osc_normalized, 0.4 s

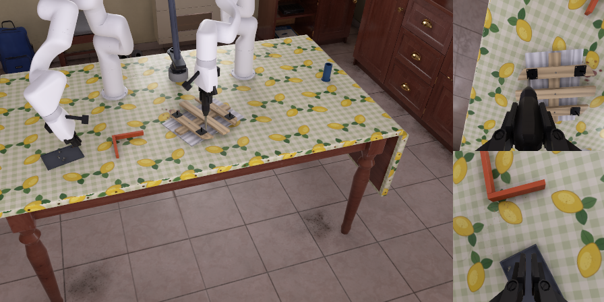R 482 -529 843, -4 34 -94, 97 -20 -11, 8. L 511 -2 970, 1 -2 -100, -93 -36 0, 31. Camera 1942 -414 1961, -72 25 -65, 31 95 3

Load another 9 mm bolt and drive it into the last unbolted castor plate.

[0.009, -0.188, -0.070, -0.058, -0.130, 0.409, 0.80, 0.000, 0.000, 0.000, 0.000, 0.000, 0.000, 1.00]
